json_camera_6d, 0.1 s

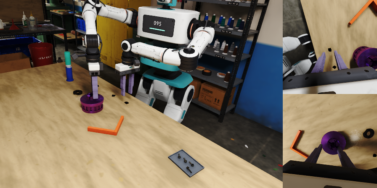R -235 -4 1040, -4 91 41, -27 -41 87, 66. L -80 -10 1127, -7 89 45, -76 25 -61, 38. Base. Camera 1337, 6 -89 -46
{"right": {"position": [-0.235, -0.004, 1.040], "rotation": [-0.960, 0.075, -0.268, -0.275, -0.409, 0.870], "gripper": 0.066}, "left": {"position": [-0.080, -0.010, 1.127], "rotation": [0.651, 0.385, -0.654, -0.755, 0.247, -0.607], "gripper": 0.038}, "base": [0.000, 0.000, 0.000]}

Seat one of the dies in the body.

{"right": {"position": [-0.235, -0.003, 1.039], "rotation": [-0.960, 0.075, -0.270, -0.277, -0.408, 0.870], "gripper": 0.066}, "left": {"position": [-0.085, 0.006, 1.139], "rotation": [0.699, 0.367, -0.614, -0.712, 0.283, -0.642], "gripper": 0.041}, "base": [0.000, 0.000, 0.000]}
